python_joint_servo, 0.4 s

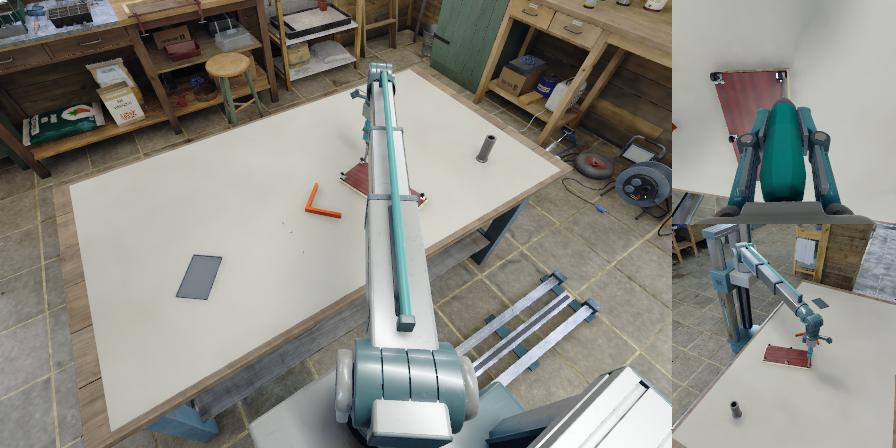R joints 35 88 214 214 3 -87 -50, 784 -507 152, 4 4 -100, 25 -97 -3, 28. Torso joints 680. Base. Camera 17 130 902, 51 -33 -79, -54 -84 0
arm.servo_j([0.619, 1.536, 0.214, 0.214, 0.059, -1.516, -0.876])
arm.gripper.move(0.028)
torso.move(0.680)
base.move(0.000, 0.000, 0.000)

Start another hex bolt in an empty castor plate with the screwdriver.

arm.servo_j([0.619, 1.528, 0.215, 0.215, 0.059, -1.509, -0.876])
arm.gripper.move(0.000)
